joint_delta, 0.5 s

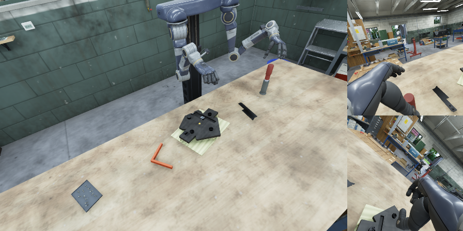R joints 16 7 -3 134 14 -86 -12, 442 -228 278, 33 0 -95, 94 8 33, 21, tips 17 22 107, 17 71 108, 6 44 74, -10 40 66, -21 40 60. L joints 45 17 -2 111 65 -96 -19, 445 267 285, 24 -57 -79, -92 13 -37, 96, tips 15 12 123, 21 -106 124, 4 -106 125, -13 -107 122, -28 -104 102. Torso joints 632. Base. Camera 1068 -764 829, -67 29 -68, 50 86 -12

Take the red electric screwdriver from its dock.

R500500500500500500500501t500500500m500500500r500500500l500500499 L515442570283691530551500t500500500i500500500m500500500r500500500l500501500 B500500500
